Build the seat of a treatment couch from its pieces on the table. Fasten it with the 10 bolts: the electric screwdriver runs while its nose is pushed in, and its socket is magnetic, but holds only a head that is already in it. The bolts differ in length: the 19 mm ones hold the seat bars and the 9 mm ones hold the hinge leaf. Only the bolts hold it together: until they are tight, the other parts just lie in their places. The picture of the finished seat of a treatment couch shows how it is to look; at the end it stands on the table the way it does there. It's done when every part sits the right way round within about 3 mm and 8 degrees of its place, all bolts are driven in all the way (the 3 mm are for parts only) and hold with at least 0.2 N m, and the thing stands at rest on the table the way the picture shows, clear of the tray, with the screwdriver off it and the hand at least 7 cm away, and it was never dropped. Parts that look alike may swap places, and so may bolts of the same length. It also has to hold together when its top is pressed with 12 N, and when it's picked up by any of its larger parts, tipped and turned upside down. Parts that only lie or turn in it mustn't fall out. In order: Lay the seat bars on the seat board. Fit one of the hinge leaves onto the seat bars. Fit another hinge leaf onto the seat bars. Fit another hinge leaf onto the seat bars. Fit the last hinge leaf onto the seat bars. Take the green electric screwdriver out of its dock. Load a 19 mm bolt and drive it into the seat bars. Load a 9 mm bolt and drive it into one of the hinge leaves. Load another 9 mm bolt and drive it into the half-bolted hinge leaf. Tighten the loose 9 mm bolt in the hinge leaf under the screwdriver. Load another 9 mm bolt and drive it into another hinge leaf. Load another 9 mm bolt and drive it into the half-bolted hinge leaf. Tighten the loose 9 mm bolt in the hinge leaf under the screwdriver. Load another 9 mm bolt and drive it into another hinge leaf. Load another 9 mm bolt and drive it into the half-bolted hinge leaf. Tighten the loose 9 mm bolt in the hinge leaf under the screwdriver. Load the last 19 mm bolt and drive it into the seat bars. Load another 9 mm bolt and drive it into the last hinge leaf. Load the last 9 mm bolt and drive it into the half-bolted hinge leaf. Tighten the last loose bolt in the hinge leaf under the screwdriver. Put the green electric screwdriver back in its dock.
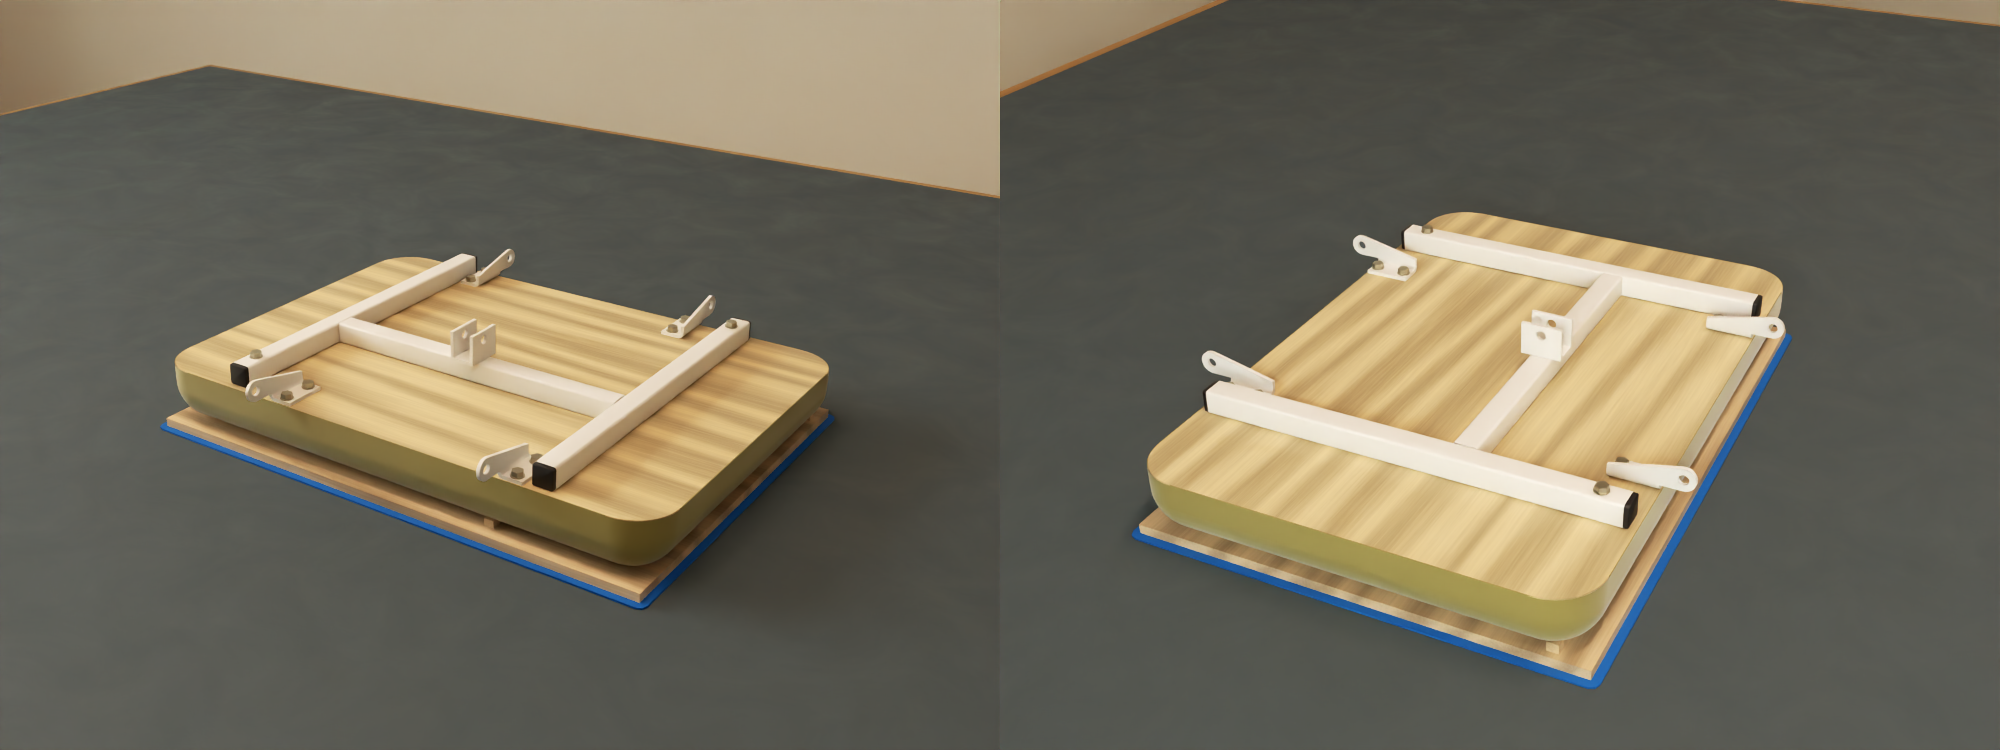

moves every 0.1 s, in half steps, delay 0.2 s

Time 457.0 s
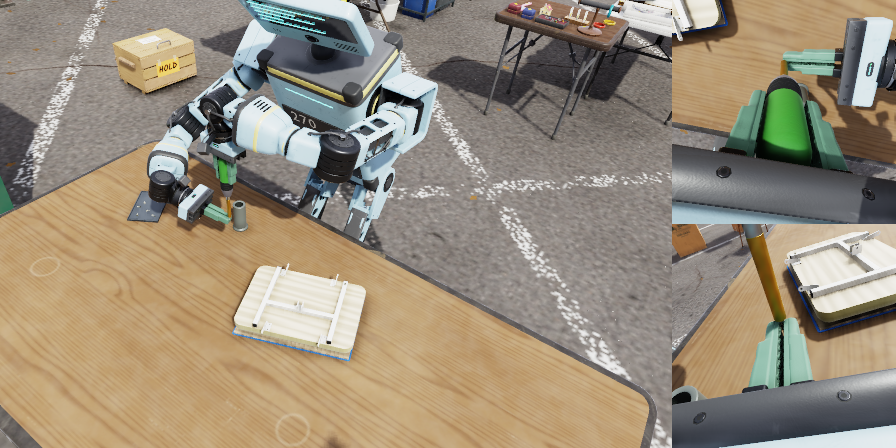C541 R442740527592523467466500406003e393722622 L442705527501600500417501556033e512663499

R503498499494500484500 L500502500
R503498499493500486500 L500504500
R503496499494500489500 L499506502
R502496501497500492500 L499508502
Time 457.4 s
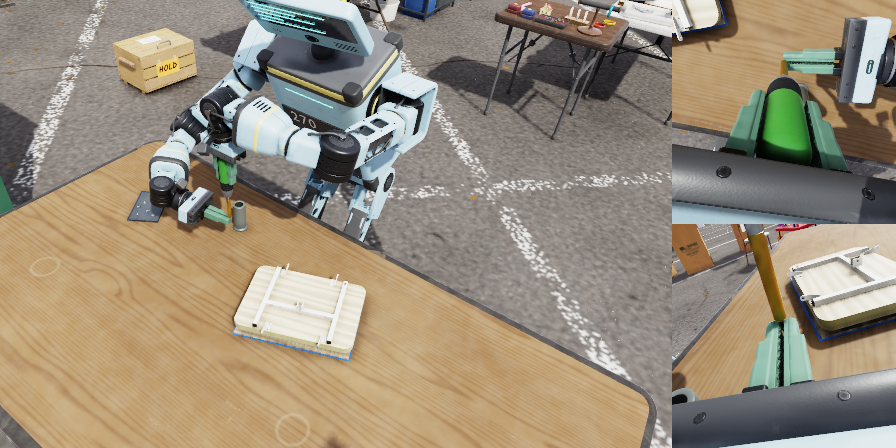C541 R442741527593513467466500406003e395725622 L442705527501600500417501556033e512663499

L500508500
L500508500
hold
L500506500
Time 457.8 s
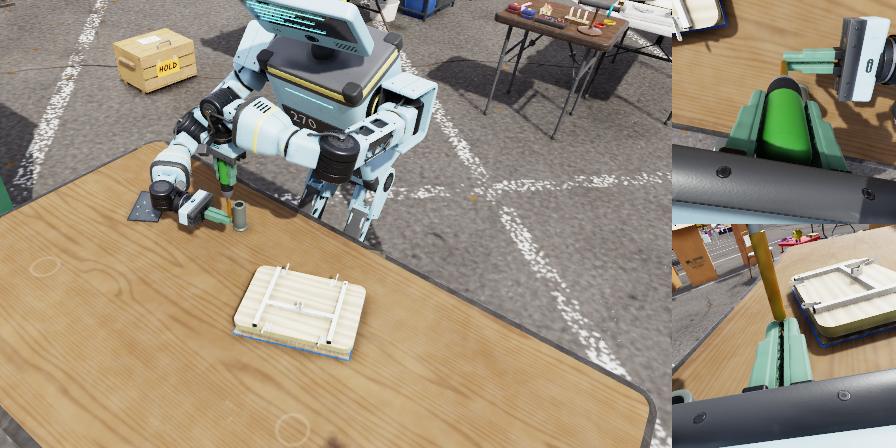C541 R442741527594507466466500406003e397727621 L442706527501600500417501556033e512664499

R500496500
L503504499
L503498499
L503496499
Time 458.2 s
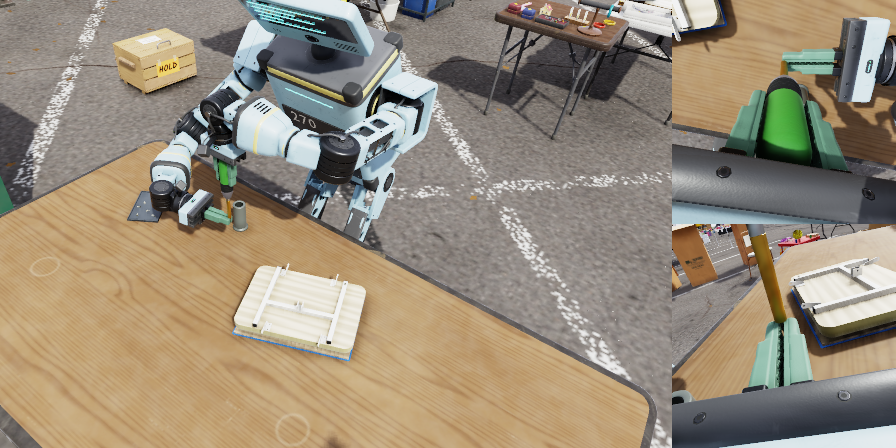C541 R442741527594507466466500406003e397727621 L442706527500600500417500556033e513664498

R500496500 L502496501
L502496501
hold
hold
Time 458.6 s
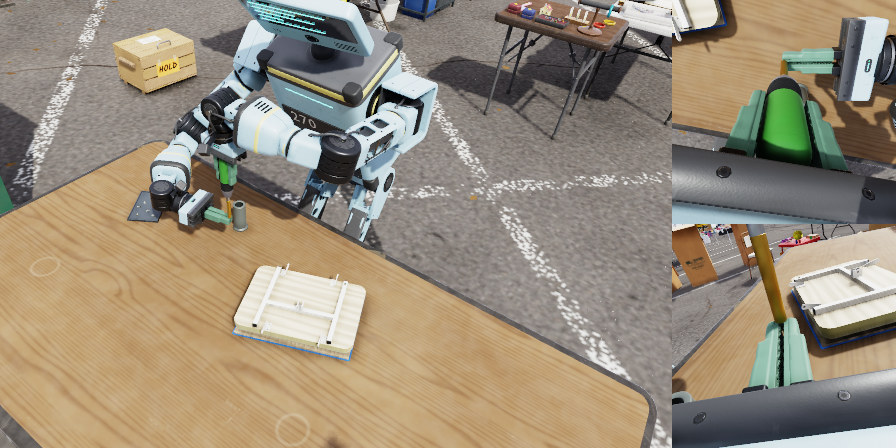C541 R443740526594507466466499406003e397727621 L442705527500600500417500556033e513663498

hold
hold
L503500499501500498500
hold
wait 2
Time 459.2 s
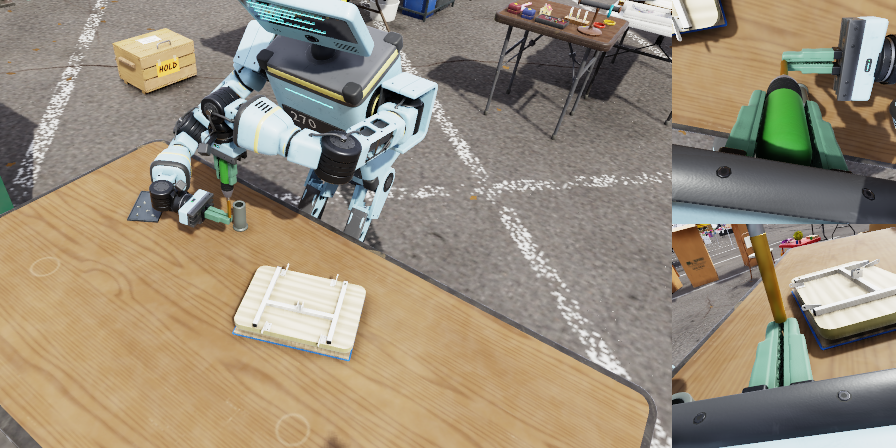C541 R443740526594507466466499406003e397727621 L442705527500600500417500556033e513663498

hold
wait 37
R500500500500500500506
hold
hold
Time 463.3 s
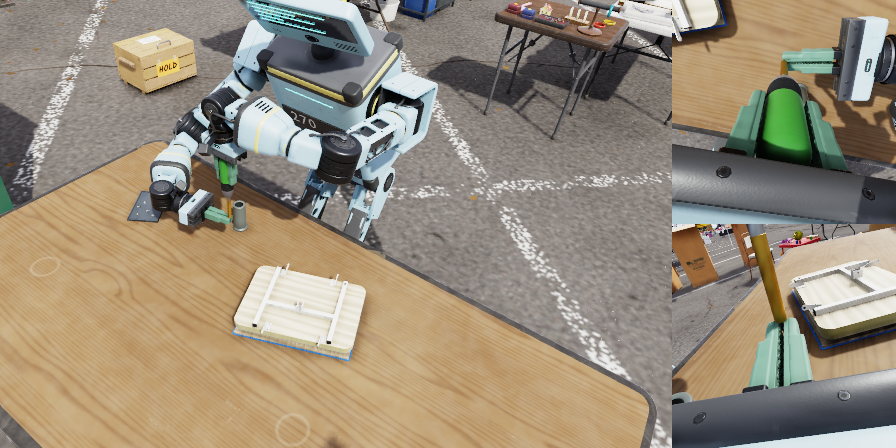C541 R443740526594507466466500406003e397727621 L442705527500600500417500556033e513663498

hold
R497500503 L499494502
R492500503 L499490502
R482502505497500501500 L501482498
